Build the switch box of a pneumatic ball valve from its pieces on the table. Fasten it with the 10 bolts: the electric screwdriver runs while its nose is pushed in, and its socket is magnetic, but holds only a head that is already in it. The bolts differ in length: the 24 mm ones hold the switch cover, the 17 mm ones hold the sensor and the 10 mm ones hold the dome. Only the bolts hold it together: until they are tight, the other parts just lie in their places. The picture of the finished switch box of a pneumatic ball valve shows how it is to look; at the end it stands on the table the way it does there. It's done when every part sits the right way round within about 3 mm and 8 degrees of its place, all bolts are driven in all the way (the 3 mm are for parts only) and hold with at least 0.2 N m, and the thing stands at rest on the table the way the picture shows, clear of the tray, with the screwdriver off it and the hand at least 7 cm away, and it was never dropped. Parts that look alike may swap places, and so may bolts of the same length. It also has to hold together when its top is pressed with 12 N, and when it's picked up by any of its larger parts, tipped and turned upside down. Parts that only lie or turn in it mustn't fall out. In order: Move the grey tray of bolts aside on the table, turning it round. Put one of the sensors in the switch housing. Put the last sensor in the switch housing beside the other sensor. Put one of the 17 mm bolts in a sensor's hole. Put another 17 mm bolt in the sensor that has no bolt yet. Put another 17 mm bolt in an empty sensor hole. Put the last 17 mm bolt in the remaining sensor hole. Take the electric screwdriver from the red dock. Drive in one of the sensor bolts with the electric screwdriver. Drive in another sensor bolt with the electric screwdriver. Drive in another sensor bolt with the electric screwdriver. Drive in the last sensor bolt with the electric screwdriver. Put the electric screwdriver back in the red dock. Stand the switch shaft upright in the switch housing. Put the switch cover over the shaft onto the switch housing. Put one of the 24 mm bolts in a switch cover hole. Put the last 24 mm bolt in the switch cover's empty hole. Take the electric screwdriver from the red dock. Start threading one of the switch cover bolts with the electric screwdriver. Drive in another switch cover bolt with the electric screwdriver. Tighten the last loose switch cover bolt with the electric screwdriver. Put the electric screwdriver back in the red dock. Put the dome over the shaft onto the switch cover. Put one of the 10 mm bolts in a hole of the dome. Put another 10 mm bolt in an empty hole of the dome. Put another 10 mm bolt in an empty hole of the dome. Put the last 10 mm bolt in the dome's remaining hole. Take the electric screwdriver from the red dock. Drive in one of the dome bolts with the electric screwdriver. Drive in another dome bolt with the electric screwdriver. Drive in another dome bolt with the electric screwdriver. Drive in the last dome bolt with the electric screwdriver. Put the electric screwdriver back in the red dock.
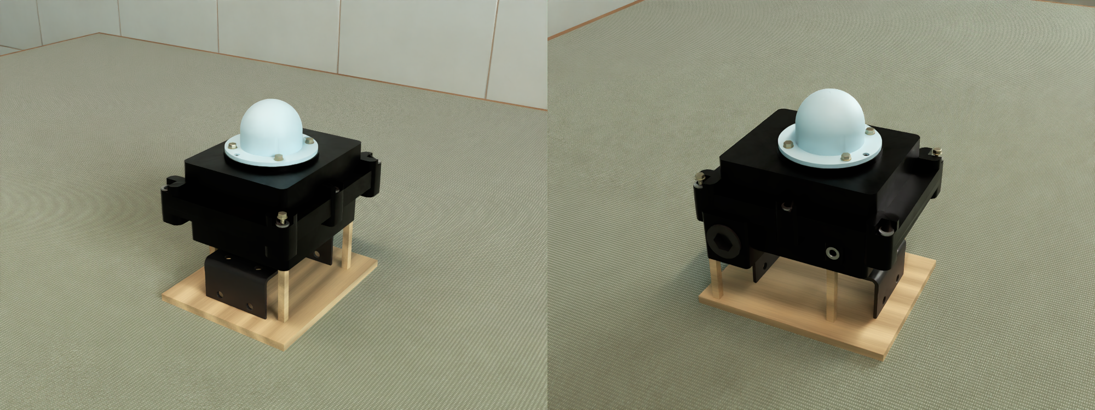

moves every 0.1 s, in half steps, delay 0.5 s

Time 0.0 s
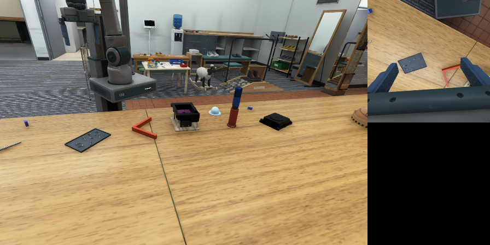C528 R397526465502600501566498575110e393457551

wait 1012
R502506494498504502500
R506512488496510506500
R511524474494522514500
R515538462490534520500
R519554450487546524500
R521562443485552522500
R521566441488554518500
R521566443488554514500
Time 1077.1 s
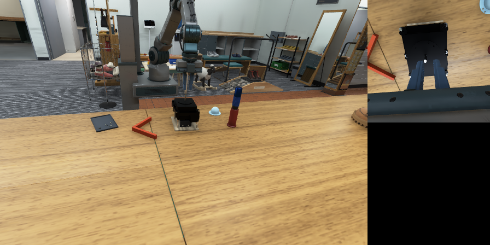C528 R511564466502600499598498520016e496473546

R571520558500498500517
R571538554500498500500
R565554548500496500512
R557566539
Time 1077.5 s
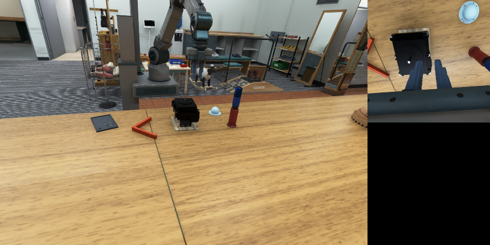C528 R523555476502600499597498523034e496470554

R551574535502498500504
R547580531
R541586529500498500500
R535592529
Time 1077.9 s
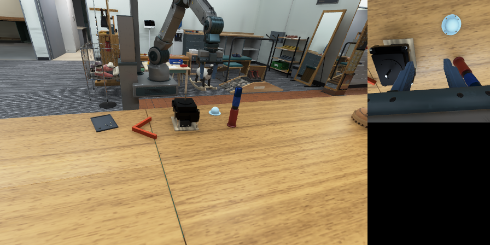C528 R537562487502600499597498525063e500470559

R527594525500498498500
R524590521500498498500
R518574516
R512552512
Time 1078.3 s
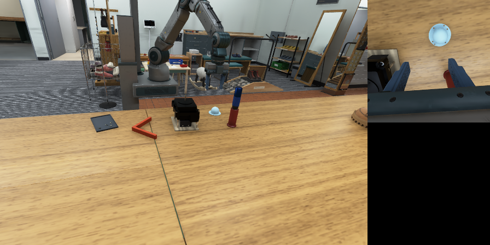C528 R548581494502600500597498526067e509475558

R506530506
hold
R500502500
hold
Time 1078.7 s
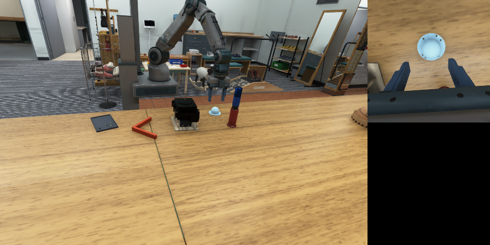C528 R552598498502600500596498527067e517482555

hold
hold
hold
hold
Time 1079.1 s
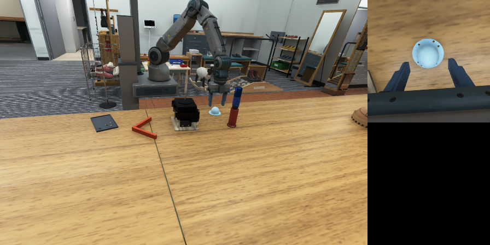C528 R553600499502600500596498527067e518483554

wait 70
R500500500500500500503
R500504500
R498510502500500500497
R498516502
R500522504500500500497
R500530502
R500534502500498500497
R500532500
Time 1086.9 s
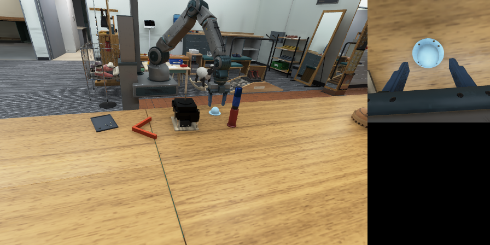C528 R553601499503600499596498527065e518484553

R500526500
R502518500
R500512500
hold
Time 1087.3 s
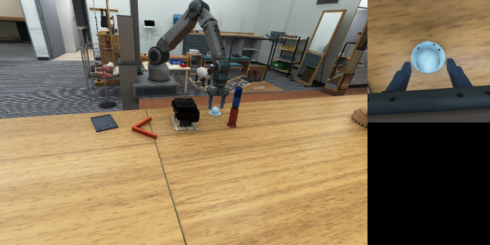C528 R553606499502600500596498527059e520486552

R500502500500500500503
hold
R500500500500500500496
hold
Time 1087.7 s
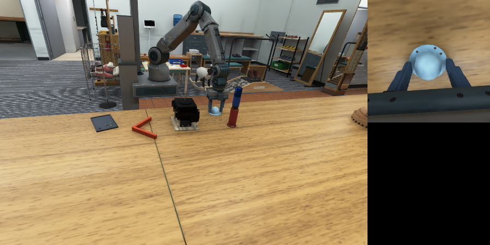C528 R553611499502600500596498528059e522489550

hold
hold
hold
hold
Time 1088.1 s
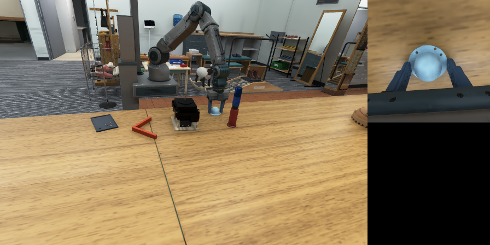C528 R553611499502600500596498528058e522489550

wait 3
R500498500500500500492
hold
R500500500500500500492
hold
R500500500500500500492
hold
hold
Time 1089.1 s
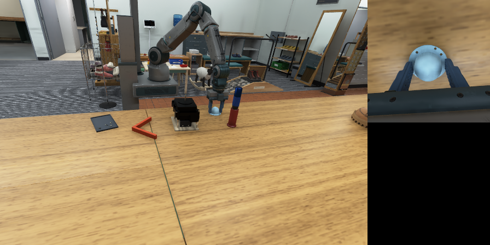C528 R553611499502600500596498528050e522489550

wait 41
R500496500
R500490500
R498474498
R494460496
R488442490
R480428484
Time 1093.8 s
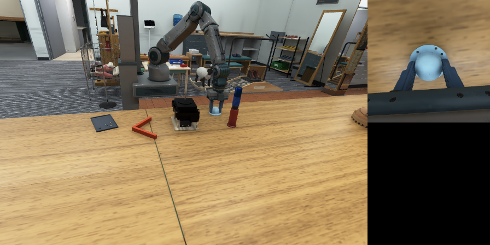C528 R553611499502600500596498528045e522489550

R469420475500498502500
R457420469500496502500
R445426461500496500500
R437432454500496500500
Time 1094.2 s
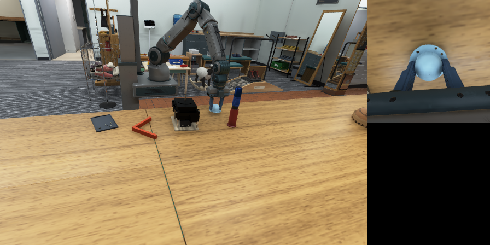C528 R551601498503600499596498528045e519485552

R433438448500496500500
R431446444500496500500
R429452440500496500500
R429456440500496500500
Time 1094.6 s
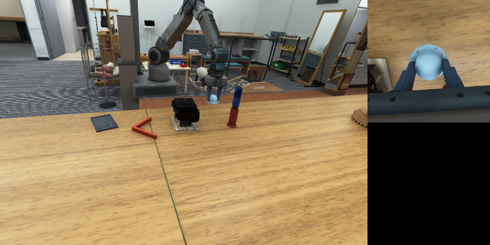C528 R542585491502600499595498530045e510477554

R429464440500496500500
R429474442500496500500
R433486446500496500500
R439492453500496502500
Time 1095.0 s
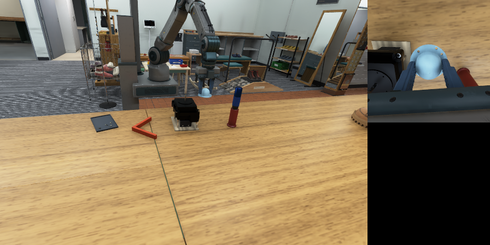C528 R529576481503600499595498532045e501474551

R453498465500496502500
R469500477
R484500488
hold
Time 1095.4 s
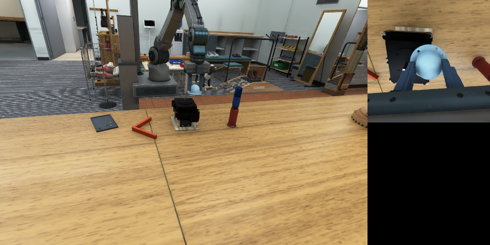C528 R515570469503600500594497535045e496474545

hold
hold
hold
hold
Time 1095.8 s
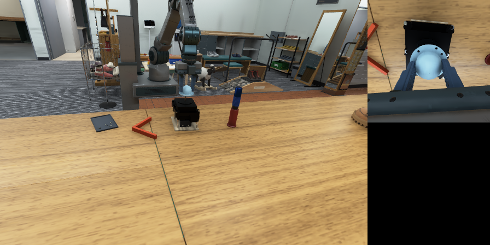C528 R508570464502600500593498537045e494475542

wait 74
R500504500
R498506500500498498500
R498512502
R498516502
R500526502
R500530500
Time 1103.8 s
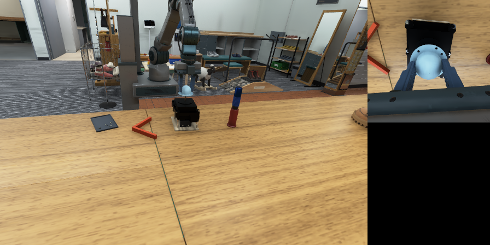C528 R508570464502600500593498537045e494475541

R498528500
R498522500
R498516502
R500510502
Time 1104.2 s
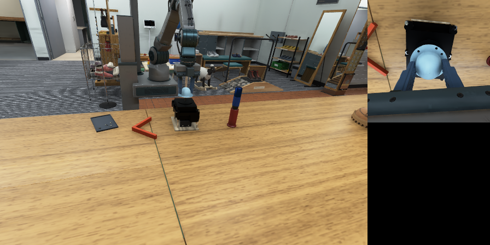C528 R508574464503600500593497538045e494476540

hold
R500502500
hold
hold
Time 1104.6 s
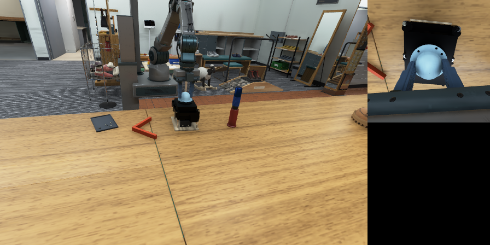C528 R507578464503600500593497538045e495477539

hold
hold
hold
hold
hold
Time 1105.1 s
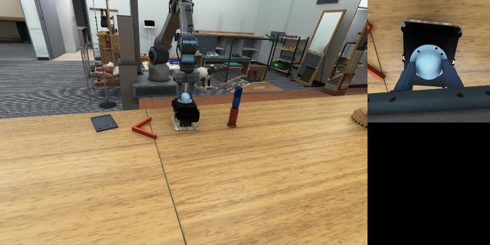C528 R507579464503600500593497538045e495477539

hold
hold
hold
hold
R502500500
hold
R502502500
R500504500
R500506500
R500506498
R500508498500500500500
R500500500
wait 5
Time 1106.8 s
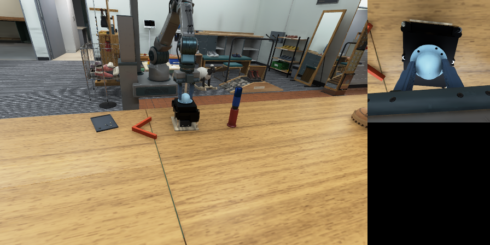C528 R507579464503600500592497538045e496478538

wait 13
R500500498
R500498498
hold
R500498500
R502498502
hold
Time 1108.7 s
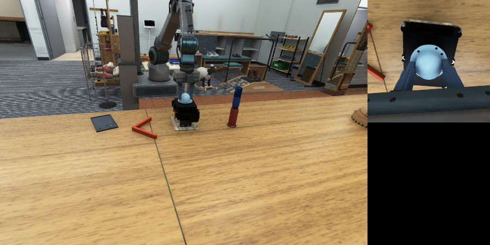C528 R507579464503600500592497538045e495478538

R502502502
hold
R500504500
R500504500
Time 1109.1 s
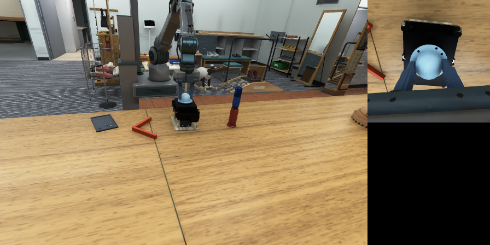C528 R508579464503600500593497538045e495478539

R500506500
R500508500
R500510500
R500500500
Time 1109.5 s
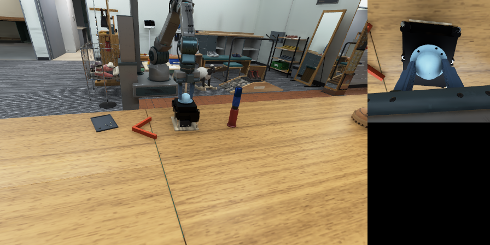C528 R508579464503600500593497538045e496478539

hold
hold
hold
hold
hold
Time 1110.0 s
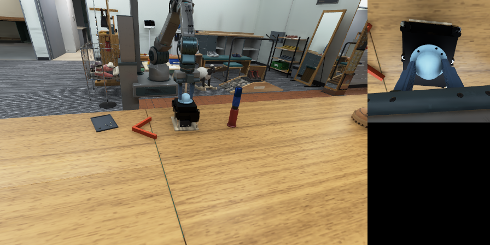C528 R508579464503600500593497538045e496478538

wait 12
R500498500
R500496500
hold
R500496500
R498498502
hold
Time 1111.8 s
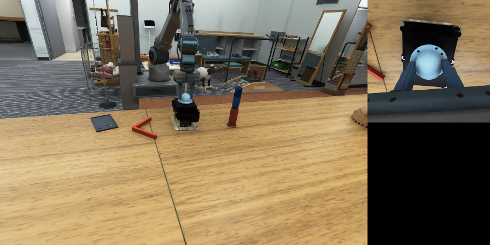C528 R508579464503600500593497538045e496478539

R498502502
R500504500
R500506500
R500506500
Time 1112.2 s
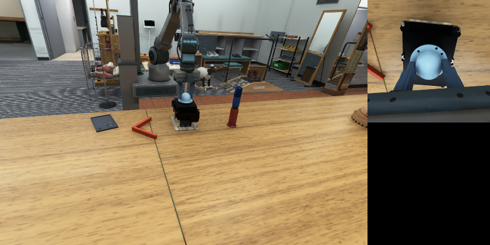C528 R508578464503600500593497538045e495477539

R500506500
R500506500
R500508500
R500500500500500500500
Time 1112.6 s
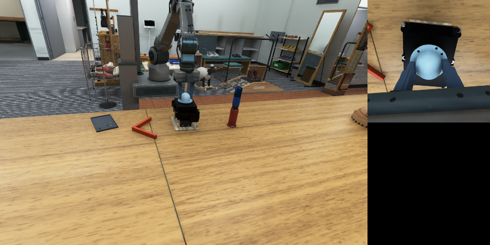C528 R508579464503600500592497538045e495477539

hold
hold
hold
hold
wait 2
